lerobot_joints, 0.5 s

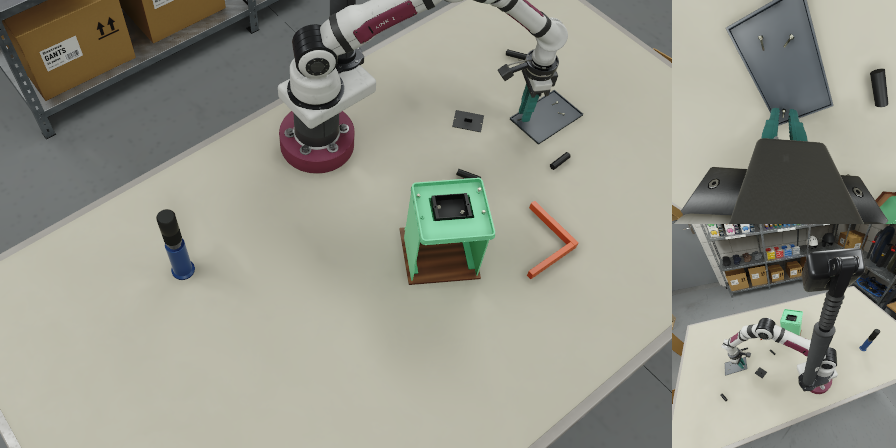R joints -61 55 78 -14 56 -15, 236 425 788, -1 0 -100, 87 -48 -1, 14. Camera 899 -643 2135, -43 33 -84, 61 79 0
{"j1.pos": -60.8, "j2.pos": 54.6, "j3.pos": 78.2, "j4.pos": -14.3, "j5.pos": 55.6, "j6.pos": -15.3, "grip.pos": 17}

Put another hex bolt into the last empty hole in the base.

{"j1.pos": -61.1, "j2.pos": 55.0, "j3.pos": 78.8, "j4.pos": -14.5, "j5.pos": 53.9, "j6.pos": -14.0, "grip.pos": 12}
